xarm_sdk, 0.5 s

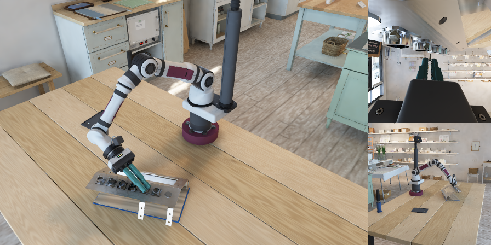R 466 160 139, -2 91 -40, -100 1 8, 6. Camera 838 678 850, -59 -55 -59, -68 73 0
arm.set_servo_cartesian([465.5, 160.0, 139.2, 168.1, 65.6, -101.5])
arm.set_gripper_position(66)

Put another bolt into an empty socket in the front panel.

arm.set_servo_cartesian([465.8, 160.3, 133.6, 168.5, 65.8, -101.5])
arm.set_gripper_position(58)
